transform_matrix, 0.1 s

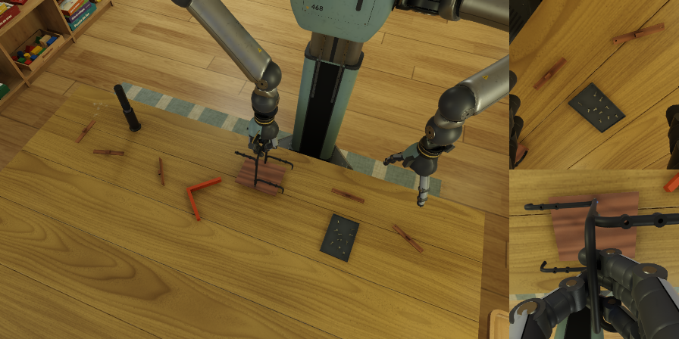R 454 -100 196, -1 -1 -100, 2 -100 1, 0, tips 0 -5 144, 23 -4 144, 0 7 148, -23 -4 144. L 456 342 262, 0 0 -100, 77 64 0, 126, tips 0 76 145, 23 -74 147, 0 -74 147, -23 -74 147. Base. Camera 1101 117 1143, -50 -19 -85, -36 93 0
right matrix: 1.000 0.016 -0.007 0.454 0.016 -1.000 -0.008 -0.100 -0.007 0.008 -1.000 0.196; gripper: 0.000; thumb: 0.000 -0.005 0.144; index: 0.023 -0.004 0.144; middle: 0.000 0.007 0.148; ring: -0.023 -0.004 0.144
left matrix: -0.638 0.770 -0.004 0.456 0.770 0.638 -0.001 0.342 0.002 -0.004 -1.000 0.262; gripper: 0.126; thumb: 0.000 0.076 0.145; index: 0.023 -0.074 0.147; middle: 0.000 -0.074 0.147; ring: -0.023 -0.074 0.147
base: 0.000 0.000 0.000

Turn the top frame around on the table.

right matrix: 0.985 0.172 -0.002 0.454 0.172 -0.985 0.001 -0.104 -0.002 -0.001 -1.000 0.197; thumb: 0.000 0.005 0.139; middle: 0.000 -0.004 0.144
left matrix: -0.638 0.770 -0.004 0.455 0.770 0.638 0.000 0.343 0.002 -0.003 -1.000 0.261
